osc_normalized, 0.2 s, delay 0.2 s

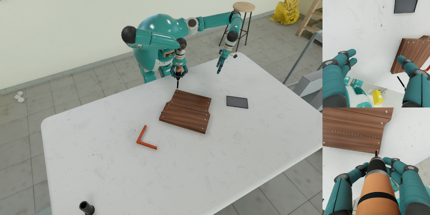R 411 -56 182, 1 0 -100, -59 -81 -1, 25, tips 0 -22 145, 12 22 146, -12 19 146. L 452 258 150, 10 -30 -95, 69 -66 28, 95, tips 0 58 146, 12 -54 147, -12 -54 147. Base. Camera 1275 -611 1065, -58 28 -77, 45 89 -1

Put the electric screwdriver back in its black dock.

[0.171, 0.020, 0.054, -0.039, -0.115, 0.285, 0.83, 0.000, 0.000, 0.000, 0.000, 0.000, 0.000, 0.000, 0.000, 0.000, 0.066, -0.201, 0.088, -0.404, -0.003, 0.150, -0.18, 0.000, -0.032, 0.000, 0.000, 0.018, 0.000, 0.000, 0.018, 0.000, 0.000, 0.000, 0.000]
